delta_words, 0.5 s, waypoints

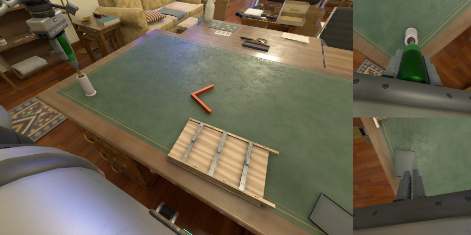R 395 205 103, 0 100 0, 49 0 87, 5. L -409 264 535, 1 100 0, 0 0 -100, 37. Base. Head 30 50. Camera 463, 0 77 64, 100 0 0

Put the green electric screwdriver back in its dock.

R near 1 open 2 L left 1 down 48 near 1 close 37 B500500500
